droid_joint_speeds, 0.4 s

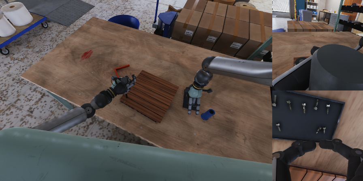R joints 81 35 -119 75 -61 5 -55, 529 -290 38, -12 -1 -99, -99 -12 12, 4, tips 0 -12 129, 23 102 129, 0 10 130, -23 101 131. L joints 2 41 -44 105 11 11 125, 553 82 206, 77 -64 3, -64 -76 5, 0, tips 0 -3 137, 23 31 54, 0 16 79, -23 34 49. Torso joints 817. Base. Camera 123 9 768, 51 7 -86, 14 -99 0

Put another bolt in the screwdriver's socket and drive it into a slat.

[-0.03, -0.02, -0.01, -0.05, 0.03, 0.01, -0.02, 0.96, 0.000, 0.000, 0.000, 0.000, 0.000, 0.000, 0.000, 0.000, 0.000, 0.000, 0.000, 0.000, 0.00, -0.01, 0.00, 0.00, 0.00, -0.01, -0.01, 1.00, 0.000, 0.000, 0.000, -0.003, 0.000, 0.002, 0.000, 0.000, 0.000, 0.003, 0.002, 0.000, 0.000, 0.000, 0.000, 0.000]
